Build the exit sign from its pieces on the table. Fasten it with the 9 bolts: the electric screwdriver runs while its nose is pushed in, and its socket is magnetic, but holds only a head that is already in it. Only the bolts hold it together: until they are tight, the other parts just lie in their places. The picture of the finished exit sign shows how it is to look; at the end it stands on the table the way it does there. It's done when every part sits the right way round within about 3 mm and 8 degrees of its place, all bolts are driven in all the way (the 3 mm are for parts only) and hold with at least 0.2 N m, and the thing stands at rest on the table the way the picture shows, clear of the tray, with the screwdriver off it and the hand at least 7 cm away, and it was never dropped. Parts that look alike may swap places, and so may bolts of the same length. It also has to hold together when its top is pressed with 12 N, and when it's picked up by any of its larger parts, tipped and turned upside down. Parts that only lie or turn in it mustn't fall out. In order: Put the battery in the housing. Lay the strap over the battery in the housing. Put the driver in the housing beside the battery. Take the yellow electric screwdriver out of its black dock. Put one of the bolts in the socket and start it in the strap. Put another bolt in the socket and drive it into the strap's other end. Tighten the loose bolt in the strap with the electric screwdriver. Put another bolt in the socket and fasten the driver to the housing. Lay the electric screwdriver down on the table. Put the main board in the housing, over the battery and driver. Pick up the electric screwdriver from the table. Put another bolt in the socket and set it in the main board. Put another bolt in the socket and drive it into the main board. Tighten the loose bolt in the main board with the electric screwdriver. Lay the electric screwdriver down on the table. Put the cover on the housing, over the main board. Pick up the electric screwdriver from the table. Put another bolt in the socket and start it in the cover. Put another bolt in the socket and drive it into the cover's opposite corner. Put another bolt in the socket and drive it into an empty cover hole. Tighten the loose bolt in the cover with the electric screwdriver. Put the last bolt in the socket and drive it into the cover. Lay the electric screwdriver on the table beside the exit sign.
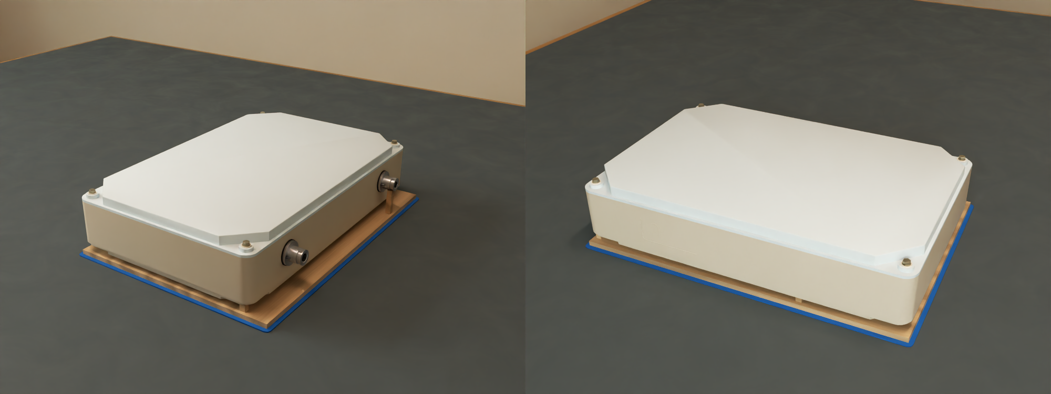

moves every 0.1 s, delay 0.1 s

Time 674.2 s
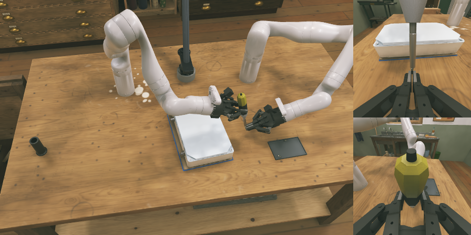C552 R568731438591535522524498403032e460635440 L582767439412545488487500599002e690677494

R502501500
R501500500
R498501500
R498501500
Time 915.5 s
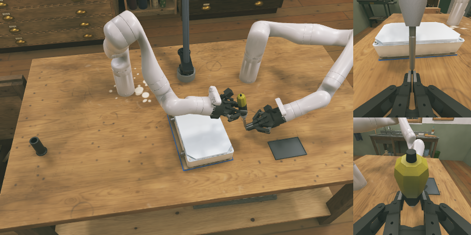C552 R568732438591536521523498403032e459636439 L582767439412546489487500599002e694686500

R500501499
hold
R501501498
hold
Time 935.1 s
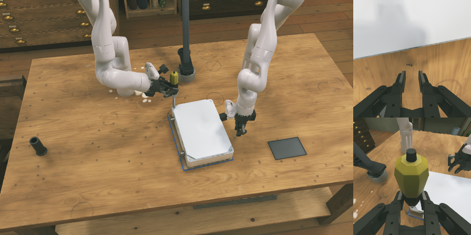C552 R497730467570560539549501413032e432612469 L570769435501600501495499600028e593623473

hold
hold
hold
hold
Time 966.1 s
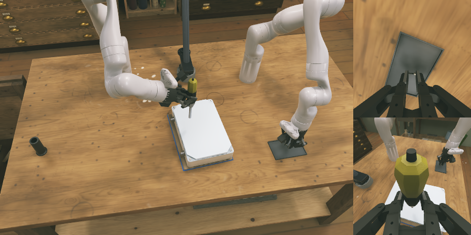C552 R514709436570559539549501413032e438614464 L625774420501600502445499584015e622630468

L499503501499484500500
L500504500499489501500
L500505500500494500500
L501506501
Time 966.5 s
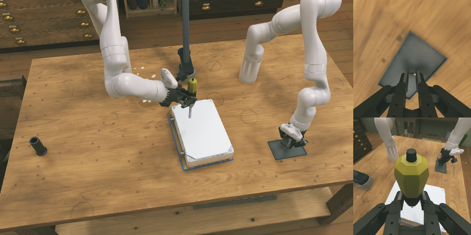C552 R514709436570559539549501413032e438614464 L625775421500600501429499571015e619630467

L499504500
L500503500500500500514
L499501500500500501511
hold
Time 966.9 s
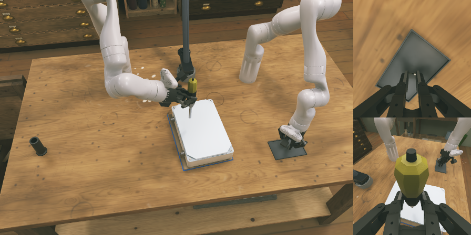C552 R514709436570559539549501413032e438614464 L625777421500600501429499570015e619631466

L500500500500500500500
hold
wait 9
L500498500
L500490500
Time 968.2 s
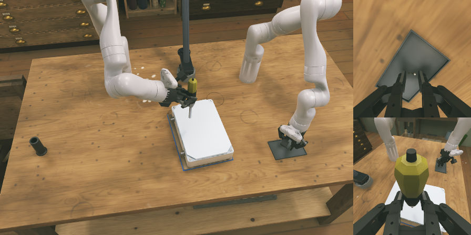C552 R514709436570559539549501413032e438614464 L625777421500600501429499570027e619631466

L500484499500503500500
L501487498500510500500
L501495500501516500500
L501499500500519499500
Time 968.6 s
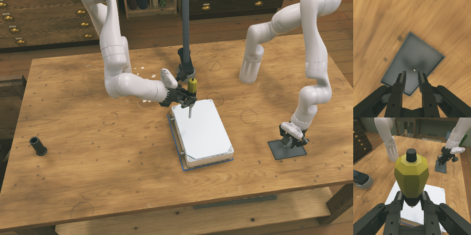C552 R514709436570559539549501413032e438614464 L625772420500600501433499574027e619629469

L499500499500520499500
L500500499501519500500
L501500498501519500500
L501500499500519500500
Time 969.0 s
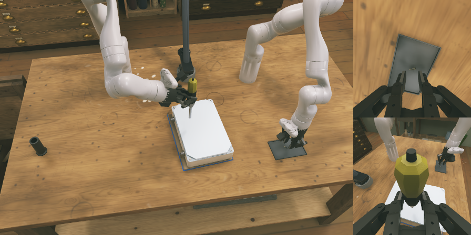C552 R514709436570559539549501413032e438614464 L625772420501600501457499590027e622629469

L500499500500519500500
L501499500500519499500
L500499499500520499483
L501499500500519500500
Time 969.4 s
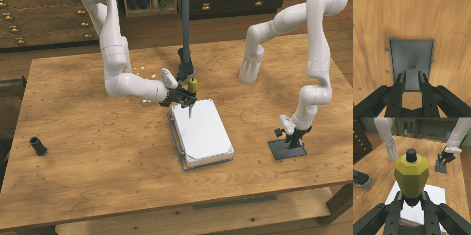C552 R514709436570559539548501413032e438614464 L625771420502600501484499599027e625630470

L501499499500519500500
L501499499500519500500
L500499499500519499500
L501499499500519499500
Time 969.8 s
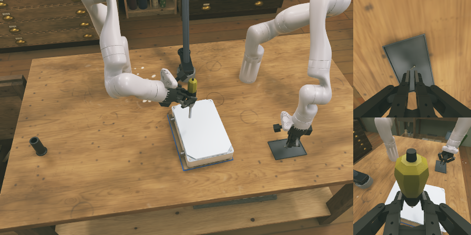C552 R514709436570559539549501413032e438614464 L625771419503600500513500599009e628630471

L500500499500519500500
L501500499500519500500
L499500499500519500500
L500499499500519499500
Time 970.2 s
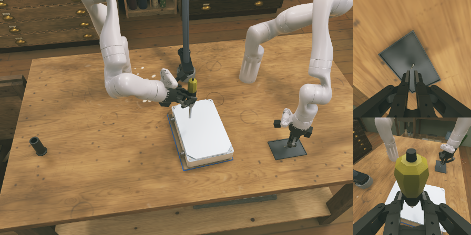C552 R514709436570559539549501413032e438614464 L625771419503600499541500591009e632631472

L501500500500519499500
L500499499500518500500
L501500500500514500500
L500499499500508500500
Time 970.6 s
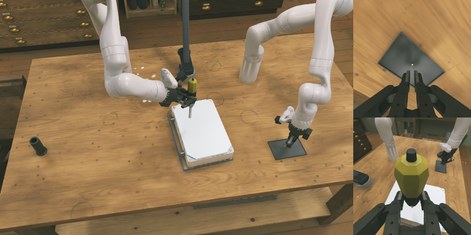C552 R514709436570559539549501413032e438614464 L625771419504600498565499576009e635632473

L500500500
hold
hold
hold
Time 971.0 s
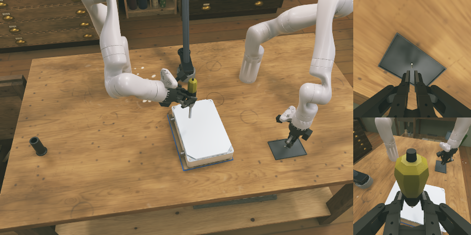C552 R514709436570559539549501413032e438614464 L625771419504600498570499572009e636632473

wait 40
L500502500
L500508500
L500513500500501500500
L499513500
L499509500e496503494
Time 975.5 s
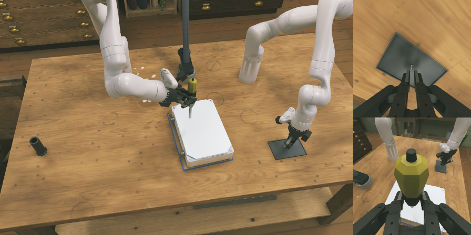C552 R514709436570559539549501413032e438614464 L625774419504600498570499571009e636633471

L500506500
L501504499
hold
L500501500
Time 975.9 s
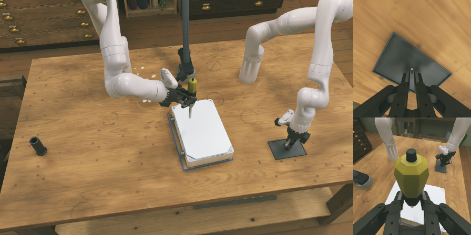C552 R514709436570559539549501413032e438614464 L625777419504600498570499571009e636635469

hold
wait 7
L500500500500500500495
L500500500500500500495
L500500500500500500495
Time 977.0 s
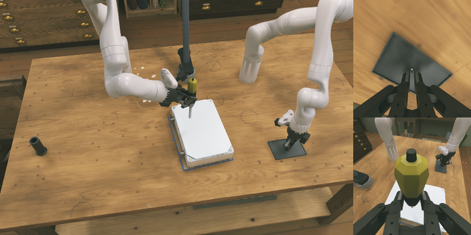C552 R514709436570559539549501413032e438614464 L625777419504600498570499571008e636635469

hold
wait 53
R501495500 L499497500
R505486501500501499500 L496489502501498502500
R515484502500502498500 L491483504504495505500
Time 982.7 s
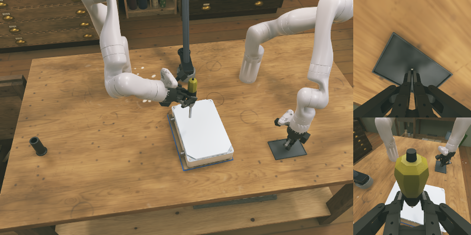C552 R515708436570559539548501412032e438614464 L624776419503600498570499571002e636635469

R531496502502504496500 L486487506507491508500
R544510503503506494500 L481494509509489511500
R549519504503507493500 L480499511509488512500
R548522503502508493500 L479499510509488513500
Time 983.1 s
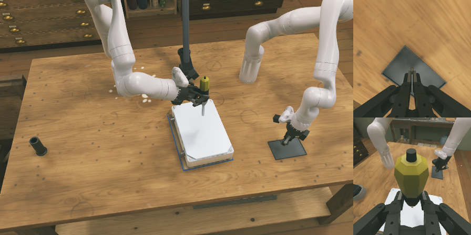C552 R529708437576554536543500410032e441615464 L618771422491599507560500580002e639635471

R547524501502508493500 L479500511509488514500
R546523500501508493500 L480499511508488514500
R547521501501508493500 L480499511507488514500
R545519501501508493500 L480498511506488514500
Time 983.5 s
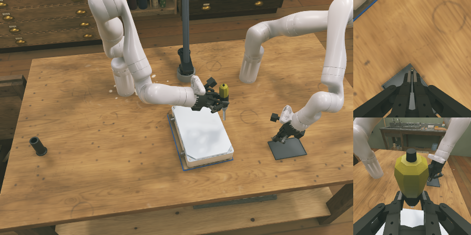C552 R549718437585545529533499406032e448621454 L609771426470594516545500589002e648641471

R540517502502507494500 L480498511506488515500
R531514502501505495500 L480499510505488515500
R520512501500503497500 L481498509504488515500
R511510500500502498500 L481498509504488516500
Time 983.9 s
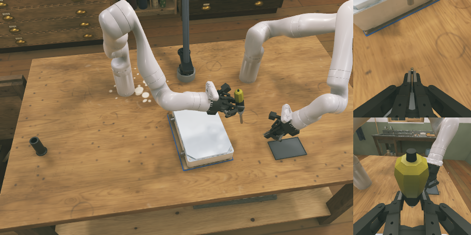C552 R565726438590537523525498403032e456630444 L601770431449585515529500596002e657646474

R505507499 L480498509503488516500
R502504500 L480498510502488516500
R501502500 L480498509501487516500
R501502500 L481499509501487516500
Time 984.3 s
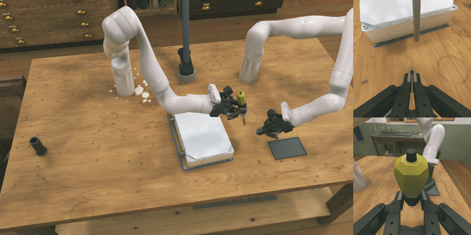C552 R567729438591536522524498403032e458634441 L593769435429570508511500599002e670655479

L480498509501488515500
L482498509500489514500
L485498507499490512500
L489499506499492510500
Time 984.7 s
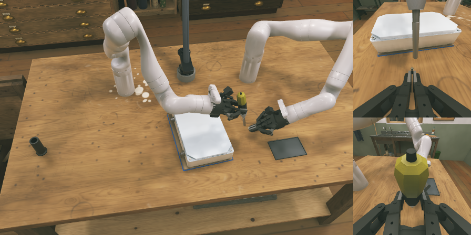C552 R567729438591536522524498403032e459634441 L585768438416554495494500600002e683668488

L492499504499495507500
L496500502499497504500
L497499501499498502500
hold
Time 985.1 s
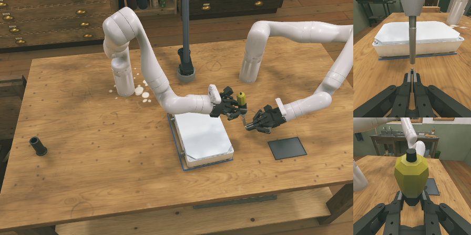C552 R567729438591536522524498403032e459634441 L582767439412546489487500599002e690677494

L499499501500500501500
L500499500
R500499500
hold
hold
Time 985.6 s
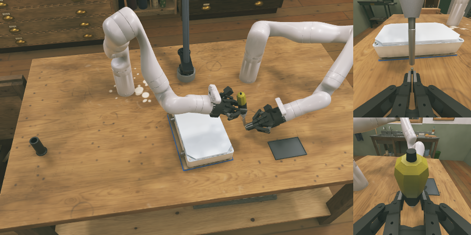C552 R567729438591536522524498403032e459634441 L581767439411545488487500599002e691678495

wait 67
R501501500
R502503501
R502504501
R502503500
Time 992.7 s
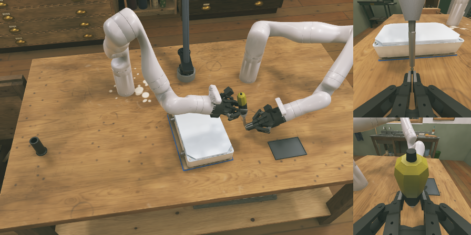C552 R568730438591536522524498403032e459635440 L581767439412545488487500599002e691678495

R501502500
hold
R500500501
hold
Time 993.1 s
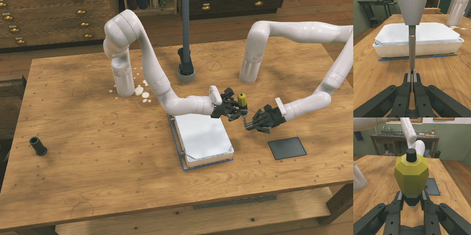C552 R568731438591536522524498403032e460635440 L581767439412545488487500599002e691678495

R500501501
hold
R501502500
hold
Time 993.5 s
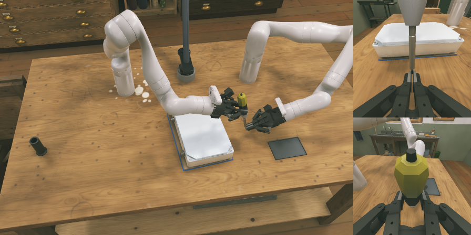C552 R568731438591536521524497403032e460636440 L582767439412545488487500599002e691678495

hold
R500501501
hold
hold
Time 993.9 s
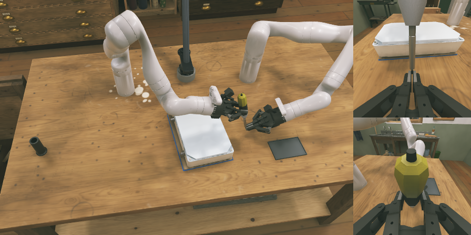C552 R568732438591536521524497403032e460636439 L582767439412545488487500599002e691678495

hold
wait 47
R500499499
R500498499
R501498500
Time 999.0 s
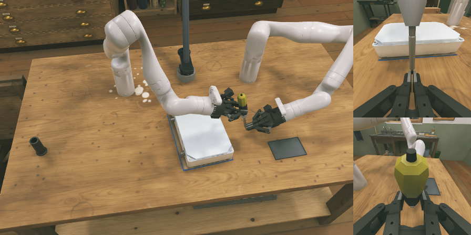C552 R568731438591536522524498403032e460636439 L581767439412545488487500599002e690678495

R501499501
R499499501
hold
R501499500
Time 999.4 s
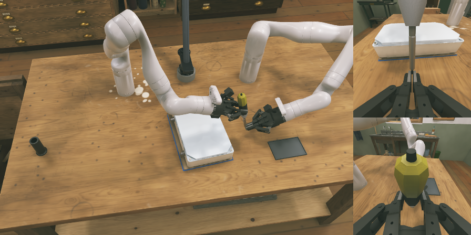C552 R568731439591536521524497403032e460635440 L581767439412545488487500599002e691678495

R502499499
hold
R499500499
R501500499
